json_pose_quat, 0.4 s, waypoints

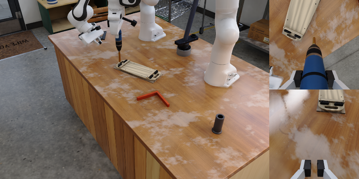R 490 -342 84, -37 70 -61, 88 48 1, 10. L 518 -10 288, 0 1 -100, 65 76 1, 37. Camera 1173 1180 917, -43 -67 -60, -84 55 -2
{"right": {"position": [0.490, -0.342, 0.084], "rotation": [0.376, -0.459, -0.772, -0.227], "gripper": 0.010}, "left": {"position": [0.518, -0.010, 0.288], "rotation": [0.002, -0.347, -0.938, -0.003], "gripper": 0.037}}

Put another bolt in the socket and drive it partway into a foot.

{"right": {"position": [0.430, -0.450, 0.073], "rotation": [0.229, -0.382, -0.890, -0.097]}, "left": {"position": [0.445, 0.085, 0.272], "rotation": [0.006, -0.470, -0.883, -0.004], "gripper": 0.000}}
